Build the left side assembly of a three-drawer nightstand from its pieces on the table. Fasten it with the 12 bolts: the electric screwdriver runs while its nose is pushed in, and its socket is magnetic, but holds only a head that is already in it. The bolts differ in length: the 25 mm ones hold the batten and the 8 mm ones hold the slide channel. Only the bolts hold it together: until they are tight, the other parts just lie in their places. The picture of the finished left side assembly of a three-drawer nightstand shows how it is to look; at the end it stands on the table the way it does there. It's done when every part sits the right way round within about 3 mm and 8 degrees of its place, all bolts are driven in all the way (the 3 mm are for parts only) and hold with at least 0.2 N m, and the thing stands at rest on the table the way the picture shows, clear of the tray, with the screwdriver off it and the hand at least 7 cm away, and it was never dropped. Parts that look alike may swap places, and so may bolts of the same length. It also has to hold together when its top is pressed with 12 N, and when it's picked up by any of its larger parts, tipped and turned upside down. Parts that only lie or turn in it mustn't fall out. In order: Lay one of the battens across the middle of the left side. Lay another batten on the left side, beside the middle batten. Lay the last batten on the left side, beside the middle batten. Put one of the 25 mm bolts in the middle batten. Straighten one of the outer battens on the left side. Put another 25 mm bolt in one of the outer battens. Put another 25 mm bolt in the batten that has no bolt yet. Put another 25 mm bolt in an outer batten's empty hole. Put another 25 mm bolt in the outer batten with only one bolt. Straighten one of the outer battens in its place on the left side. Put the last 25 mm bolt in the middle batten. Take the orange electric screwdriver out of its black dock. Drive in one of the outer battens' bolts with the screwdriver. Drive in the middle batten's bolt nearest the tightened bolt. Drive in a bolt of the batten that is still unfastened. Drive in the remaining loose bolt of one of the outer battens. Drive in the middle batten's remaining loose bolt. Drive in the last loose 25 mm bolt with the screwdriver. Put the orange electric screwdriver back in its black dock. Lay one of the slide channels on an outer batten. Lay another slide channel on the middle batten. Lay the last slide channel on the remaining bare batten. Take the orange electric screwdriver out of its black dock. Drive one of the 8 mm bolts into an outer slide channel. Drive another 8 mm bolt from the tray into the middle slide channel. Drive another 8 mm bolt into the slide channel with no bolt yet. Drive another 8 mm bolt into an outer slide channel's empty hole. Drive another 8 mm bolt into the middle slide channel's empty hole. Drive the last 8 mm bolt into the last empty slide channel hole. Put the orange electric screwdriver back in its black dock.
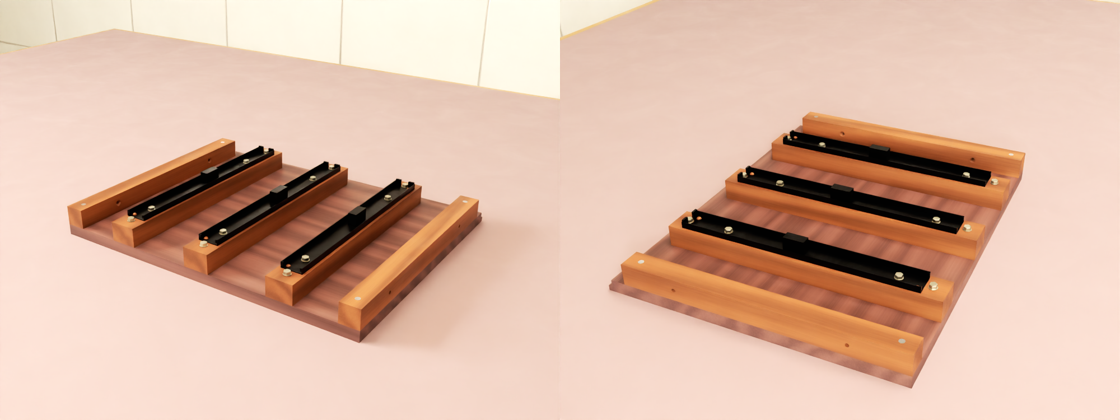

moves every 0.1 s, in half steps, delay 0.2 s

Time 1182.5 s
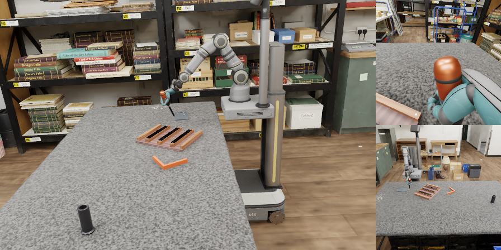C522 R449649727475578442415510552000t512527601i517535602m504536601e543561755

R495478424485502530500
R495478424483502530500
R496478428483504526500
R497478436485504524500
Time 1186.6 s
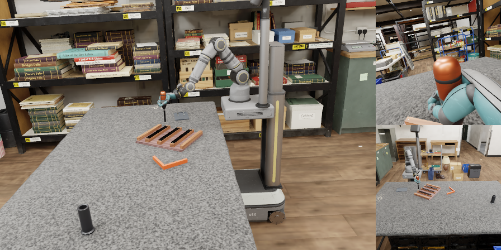C522 R447642701450552431416491554000t512527601i517534602m504536601e539565746

R510504501
R514506502
R516510502
R516510502
R512510503
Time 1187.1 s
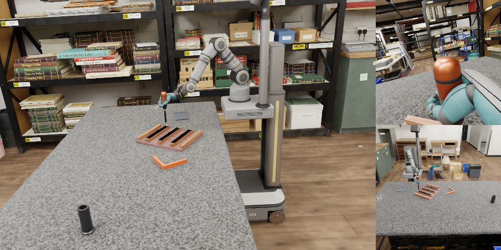C522 R448643701450552431416491554000t512527601i517534602m504536601e539565746

R510506503
hold
hold
Rt503510498
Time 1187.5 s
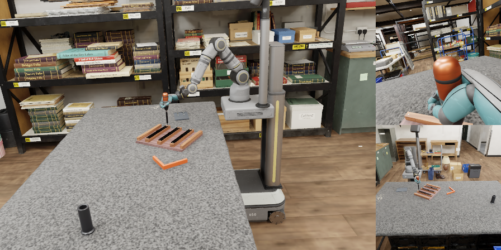C522 R450644701450552431416491554000t512527601i517534602m504536601e539565745

hold
hold
hold
hold
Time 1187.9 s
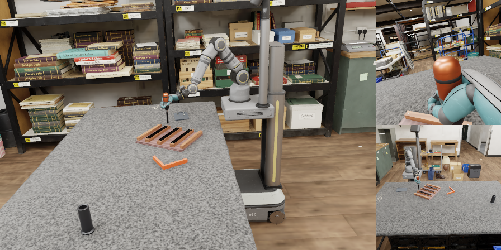C522 R451645701450552431416491554000t512527601i517534602m504536601e539565745

hold
hold
hold
hold
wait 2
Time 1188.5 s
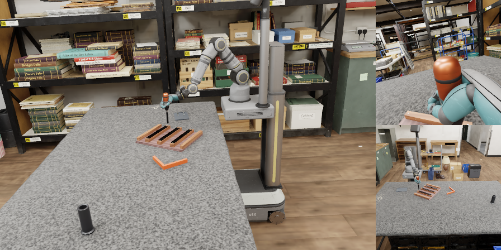C522 R451645701450552431416491554000t512527602i517534602m504536601e539565745

hold
hold
hold
hold
Rt502511497
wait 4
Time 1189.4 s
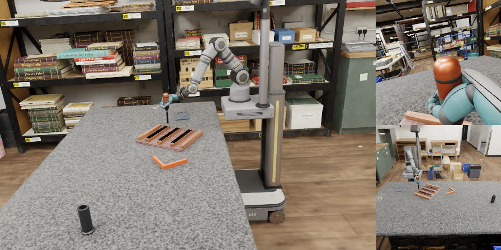C522 R451645701450552431416491554000t512527601i517534602m504536601e539565745

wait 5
Ri497487492
hold
hold
hold
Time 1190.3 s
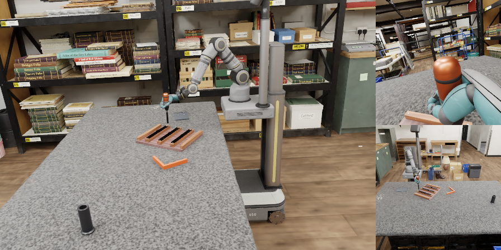C522 R451645701450552431416491554000t512527601i517534602m504536601e539565745

hold
R498498502
R496498500
R492500497
R485502492502500500500
R481506490
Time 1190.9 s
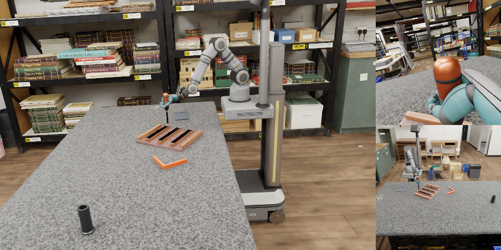C522 R450645701450552431416491554000t512527601i517534602m504536601e539565745

R481508490
R485510494
R492508497
R496506498
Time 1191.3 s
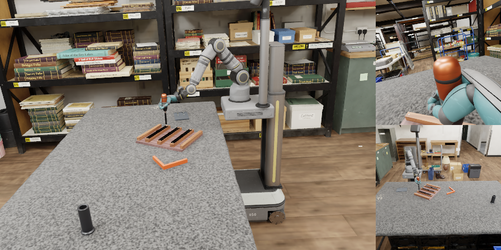C522 R448646699450553431416491554000t512527601i517534602m504536601e537567744

hold
hold
R500498502
hold
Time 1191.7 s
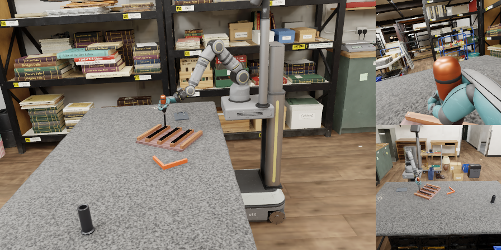C522 R447647699450553431416491554000t512527601i517534602m504536601e535568744

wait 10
Rt503511497
R498498500
R498500500
R498502500
R498502500
R498502500i497487493
R498502502
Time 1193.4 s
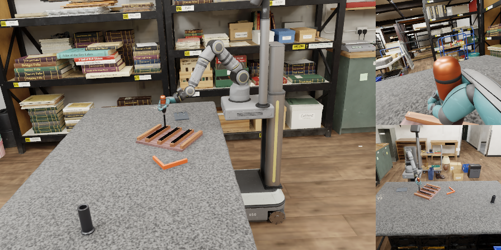C522 R446648698450553431416491554000t512527601i517534602m504536601e535568744

R498502502
R498502502t502510497
R498502502
R496502504i497485491
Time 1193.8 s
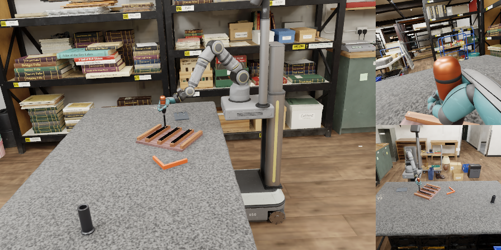C522 R446648698450553431416491554000t513528601i518536603m504536601e535569743

R496502504
R495502505
R496502504
R496502504
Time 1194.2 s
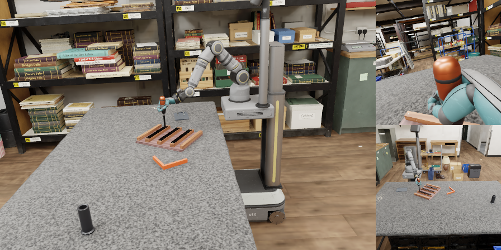C522 R445649699450553431416491554000t513528601i517535603m504536601e534569743

R496504504i497486491
R500498502
Ri497484490
hold
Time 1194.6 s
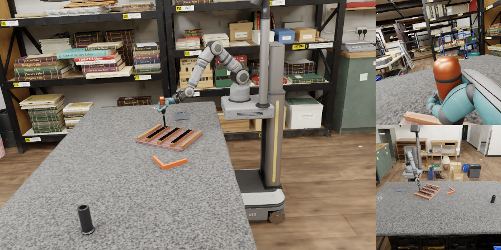C522 R445649699450553431416491554000t513528601i517534602m504536601e534569743

hold
Ri498487492
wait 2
Ri497484490
R500498502
R502500502
R506500497i498487492
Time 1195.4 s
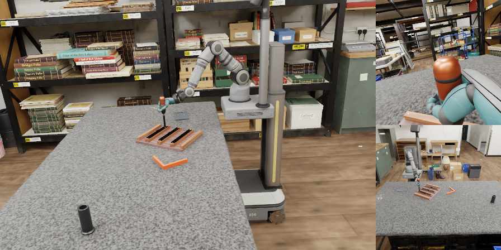C522 R445649699450553431416491554000t513527601i517534602m504536601e534569743

R507500495
R509500495t501510497
R507498495i497485491
R508498497
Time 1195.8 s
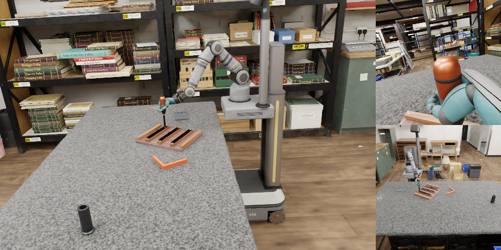C522 R446649698450553431416491554000t513527601i517534602m504536601e534569743

Ri498487492
R502498502
R498498504
R495498507t503510498i497485491
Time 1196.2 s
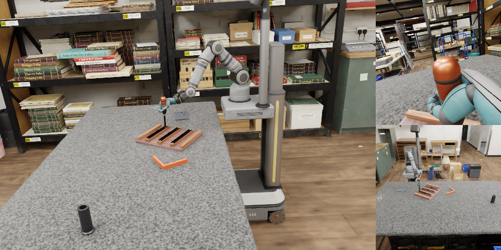C522 R447649698450553431416491554000t512528601i517535603m504536601e534569743

R493498509
Ri498487492
hold
hold
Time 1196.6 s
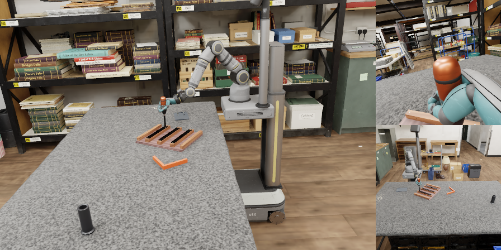C522 R446649698450553431416491554000t512527601i517535603m504536601e534569743

R500498502t502511497i498486492
Ri497485491
Ri498486492
Rt502510497
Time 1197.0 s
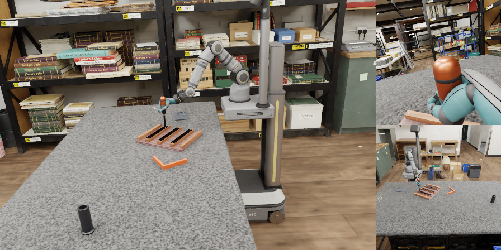C522 R446649698450553431416491554000t512527601i517535603m504536601e534569743

R500500502
R500504502
R500506502
R500508502
R500508502
hold
R500506502500500498500
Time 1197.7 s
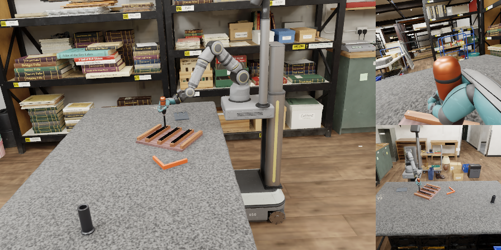C522 R446650698450553431416491554000t513528601i517536603m504536601e534569743

hold
R500508502
hold
hold
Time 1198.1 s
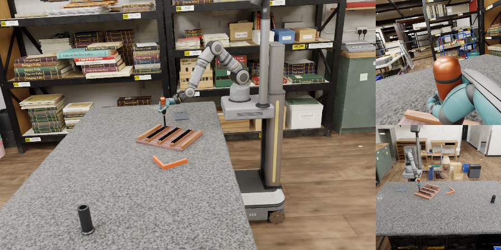C522 R446650698450553431416491554000t513528601i517536603m504536601e534570743

hold
hold
hold
R500508500
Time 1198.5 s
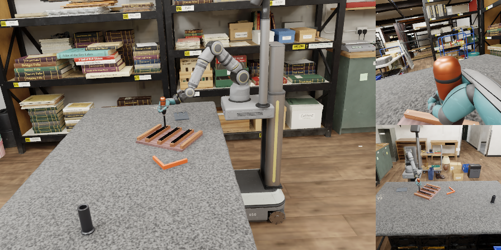C522 R446650698450553431416491554000t513528601i517535603m504536601e533570743

hold
hold
hold
hold
